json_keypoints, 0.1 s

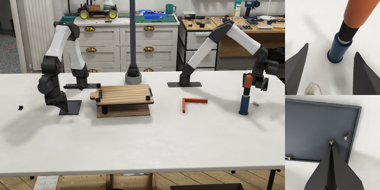R 369 -343 15, -1 4 -100, 96 29 0, 2. L 375 588 125, 78 -38 -49, -45 -90 -1, 74. Camera 1876 -40 835, -90 5 -44, 5 100 0
{"right": {"points": [370.2, -347.5, 135.2, 358.7, -345.8, 15.2, 379.5, -339.4, 15.3]}, "left": {"points": [280.9, 633.8, 184.4, 353.5, 545.3, 124.9, 395.6, 629.9, 125.6]}}

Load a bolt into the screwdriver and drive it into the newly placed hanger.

{"right": {"points": [370.1, -347.5, 135.2, 359.5, -345.7, 15.2, 378.7, -339.9, 15.3]}, "left": {"points": [281.5, 635.6, 183.6, 355.8, 547.2, 126.2, 396.9, 632.3, 126.2]}}
